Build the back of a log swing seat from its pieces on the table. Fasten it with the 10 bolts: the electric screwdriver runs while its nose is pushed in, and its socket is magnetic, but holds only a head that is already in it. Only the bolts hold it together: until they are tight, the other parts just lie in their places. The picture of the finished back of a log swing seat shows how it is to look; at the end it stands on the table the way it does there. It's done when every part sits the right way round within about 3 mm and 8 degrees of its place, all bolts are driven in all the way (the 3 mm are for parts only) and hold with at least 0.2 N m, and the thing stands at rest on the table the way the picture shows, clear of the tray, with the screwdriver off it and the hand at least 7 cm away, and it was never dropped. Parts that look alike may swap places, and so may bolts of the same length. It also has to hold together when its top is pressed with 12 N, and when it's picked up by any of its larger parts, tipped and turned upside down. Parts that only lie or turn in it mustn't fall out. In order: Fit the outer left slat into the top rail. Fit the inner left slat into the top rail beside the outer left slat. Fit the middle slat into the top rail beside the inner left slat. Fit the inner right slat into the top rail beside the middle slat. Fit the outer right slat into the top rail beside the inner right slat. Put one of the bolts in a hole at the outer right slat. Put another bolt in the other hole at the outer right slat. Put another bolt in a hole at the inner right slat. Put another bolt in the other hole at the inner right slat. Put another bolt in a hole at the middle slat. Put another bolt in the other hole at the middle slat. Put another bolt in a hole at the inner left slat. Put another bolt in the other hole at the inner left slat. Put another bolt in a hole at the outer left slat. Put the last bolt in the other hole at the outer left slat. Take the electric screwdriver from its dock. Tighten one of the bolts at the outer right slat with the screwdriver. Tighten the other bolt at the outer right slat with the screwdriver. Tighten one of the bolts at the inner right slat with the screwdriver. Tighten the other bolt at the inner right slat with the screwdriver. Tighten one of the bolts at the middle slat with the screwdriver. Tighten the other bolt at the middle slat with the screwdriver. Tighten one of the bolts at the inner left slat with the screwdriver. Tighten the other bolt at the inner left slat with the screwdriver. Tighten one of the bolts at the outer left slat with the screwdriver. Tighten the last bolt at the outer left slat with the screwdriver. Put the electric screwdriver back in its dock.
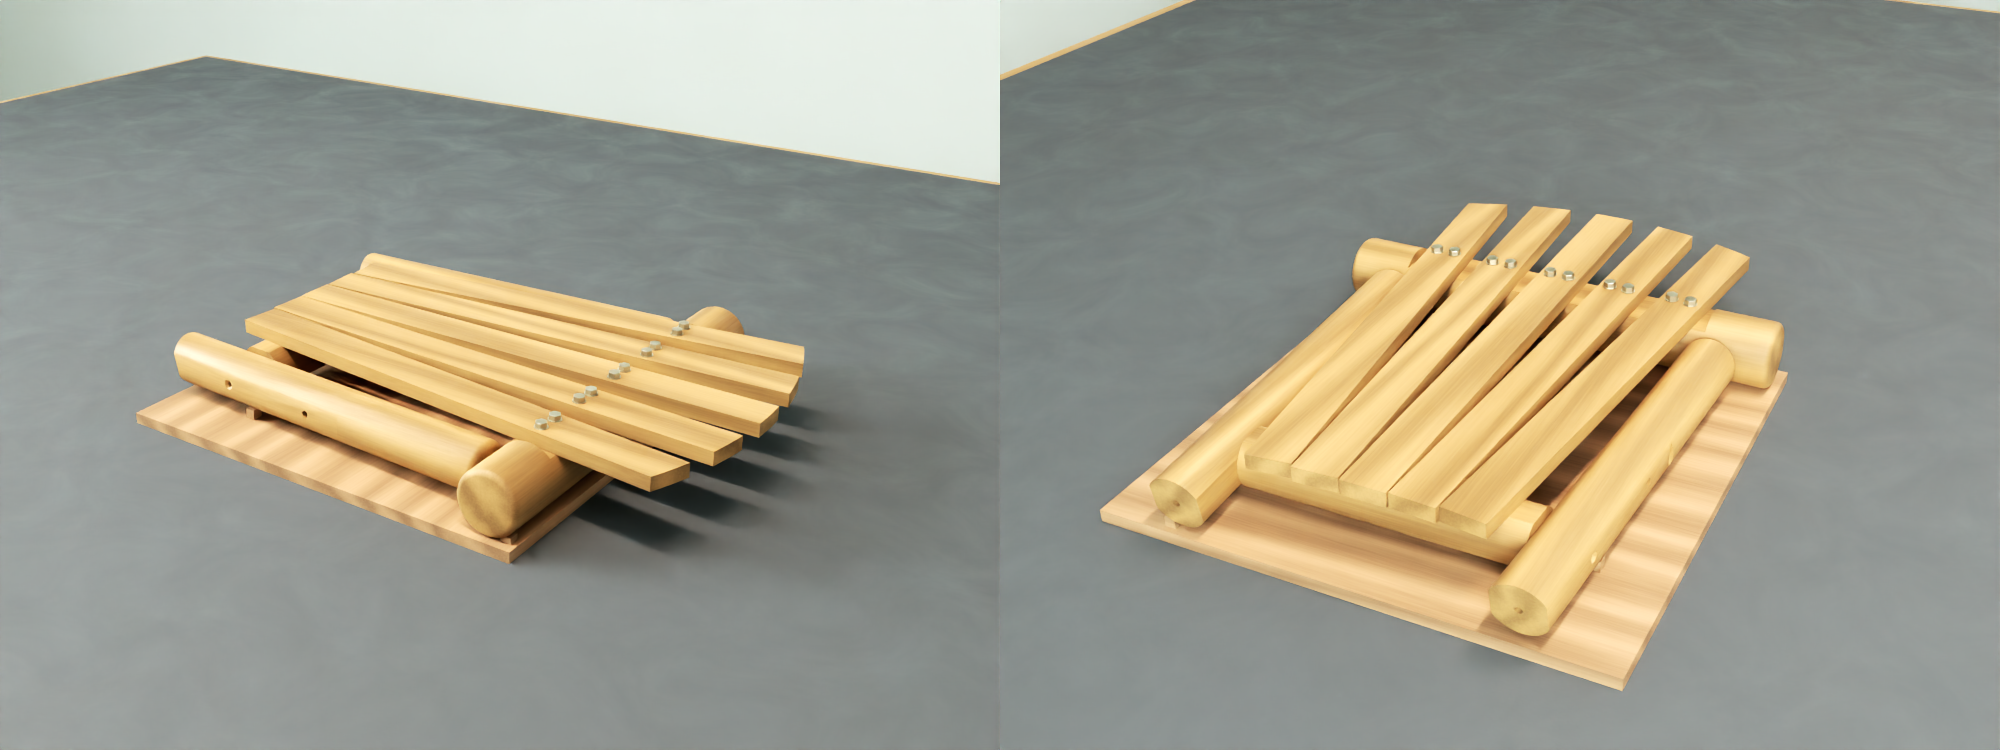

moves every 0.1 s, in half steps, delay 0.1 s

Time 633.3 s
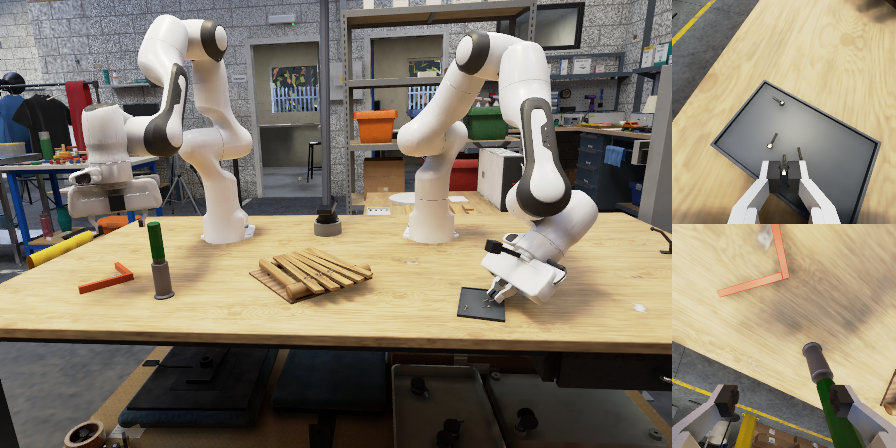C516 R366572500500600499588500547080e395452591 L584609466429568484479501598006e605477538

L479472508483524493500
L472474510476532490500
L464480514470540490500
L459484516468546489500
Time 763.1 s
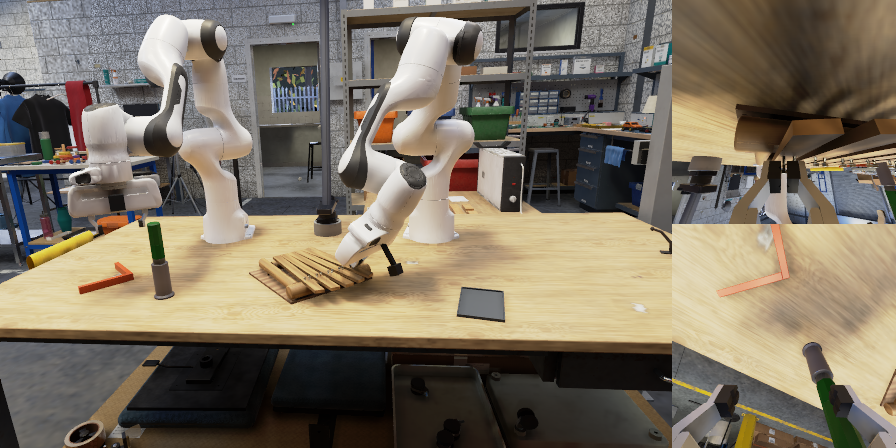C516 R366572500500600499588500547080e394452591 L510601504457582537435500424005e569465545

hold
hold
hold
hold
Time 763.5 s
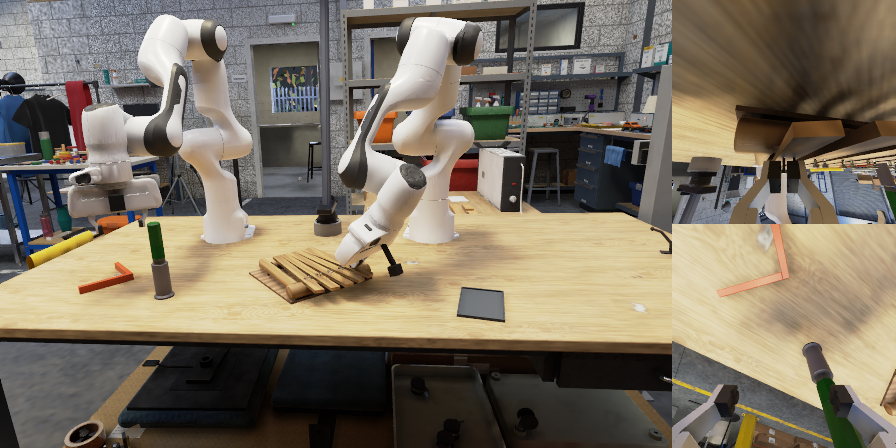C516 R366572500500600499588500547080e394452591 L510601504457582537435500424005e569465545

hold
hold
hold
hold
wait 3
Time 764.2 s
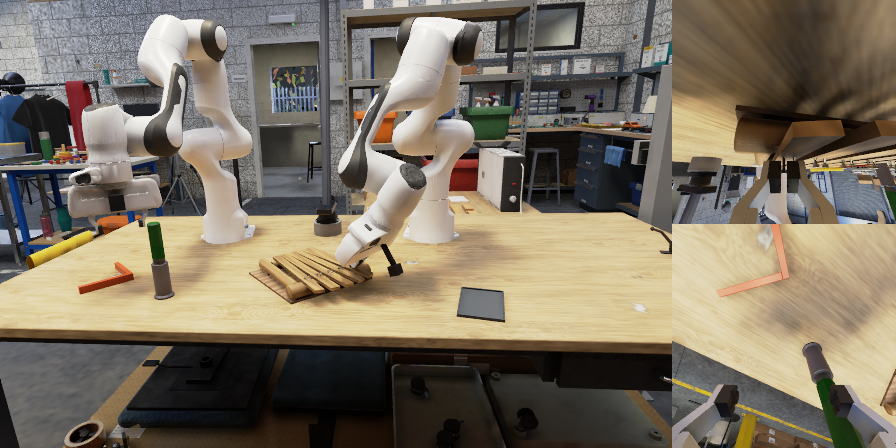C516 R366572500500600499588500547080e394452591 L510601504457582537435500424005e569465545

hold
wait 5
L500500500500500500515
L500500500500500500507
hold
